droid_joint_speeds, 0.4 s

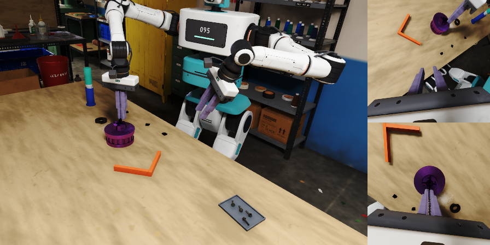R joints 109 19 -127 83 -66 64 29, 518 -125 860, 0 0 -100, 38 -92 0, 4. L joints 77 62 -72 112 -75 79 18, 420 180 940, 0 -45 -89, -50 -77 39, 29. Torso joints 333. Base. Camera 1177 613 1337, -74 -50 -46, -58 81 6

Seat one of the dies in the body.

[0.00, 0.02, -0.01, 0.04, -0.02, -0.02, 0.02, 1.00, 0.00, 0.00, 0.00, 0.00, 0.00, 0.00, 0.00, 0.77, 0.000, 0.000, 0.000, 0.000]
